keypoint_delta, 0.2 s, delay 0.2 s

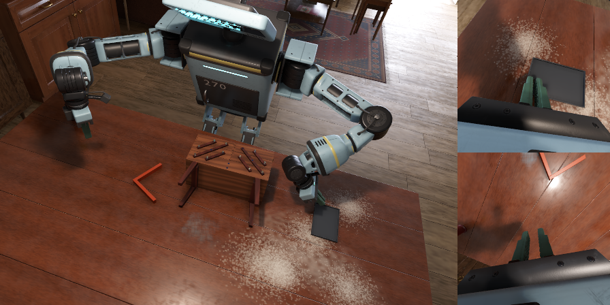R -406 783 791, 0 100 0, 51 1 -86, 18. L 445 974 700, 68 72 -11, -22 6 -97, 6. Base. Camera 1019, 7 73 69, 100 -9 0

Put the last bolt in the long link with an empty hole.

R500500500 L457426511491511526499499507 B500500500
